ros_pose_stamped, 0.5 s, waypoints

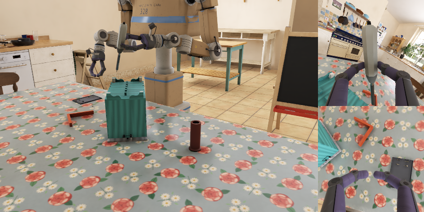R 387 -176 161, 38 18 -91, 8 -98 -16, 10, tips 0 -13 130, 0 13 130. L 489 166 378, 91 -41 2, -37 -80 46, 23, tips 0 20 145, 0 -19 146. Base. Camera 1268 1015 494, -72 -61 -33, -64 77 -1
right_pose: {position: {x: 0.3866, y: -0.1759, z: 0.1612}, orientation: {x: -0.977, y: -0.022, z: -0.194, w: 0.086}}
right_gripper: {position: 0.0097}
right_thumb: {thumb_x: 0.0000, thumb_y: -0.0133, thumb_z: 0.1304}
right_index: {index_x: 0.0000, index_y: 0.0129, index_z: 0.1302}
left_pose: {position: {x: 0.4888, y: 0.1664, z: 0.3781}, orientation: {x: 0.700, y: 0.021, z: 0.642, w: 0.312}}
left_gripper: {position: 0.0231}
left_thumb: {thumb_x: 0.0000, thumb_y: 0.0205, thumb_z: 0.1452}
left_index: {index_x: 0.0000, index_y: -0.0193, index_z: 0.1461}
base: {forward: 0.0000, left: 0.0000, turn_left: 0.000}

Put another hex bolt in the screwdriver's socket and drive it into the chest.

right_pose: {position: {x: 0.3588, y: -0.2714, z: 0.1037}, orientation: {x: -0.964, y: 0.250, z: -0.069, w: 0.055}}
right_thumb: {thumb_x: 0.0000, thumb_y: -0.0133, thumb_z: 0.1305}
right_index: {index_x: 0.0000, index_y: 0.0131, index_z: 0.1302}
left_pose: {position: {x: 0.4595, y: 0.2118, z: 0.3802}, orientation: {x: 0.673, y: -0.111, z: 0.683, w: 0.261}}
left_gripper: {position: 0.0084}
left_thumb: {thumb_x: 0.0000, thumb_y: -0.0051, thumb_z: 0.1339}
left_index: {index_x: 0.0000, index_y: 0.0203, index_z: 0.1225}
